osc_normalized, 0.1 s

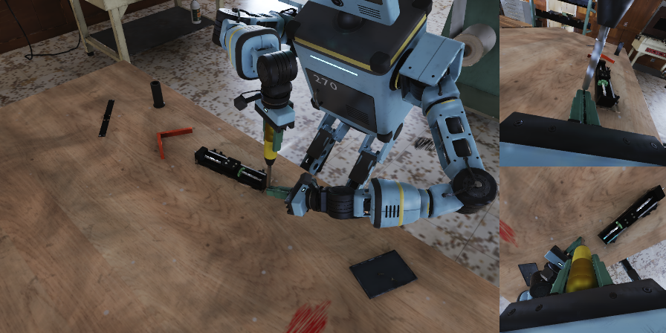R 516 61 268, 0 0 -100, -30 -95 0, 35. L 516 72 92, 24 -92 -30, -97 -25 0, 2. Base. Camera 1092 535 879, -53 -50 -68, -70 72 1

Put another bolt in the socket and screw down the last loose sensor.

[0.000, 0.000, 0.000, 0.000, 0.003, -0.042, 0.54, 0.000, 0.000, 0.000, 0.000, 0.000, 0.000, 1.00, 0.000, 0.000, 0.000]
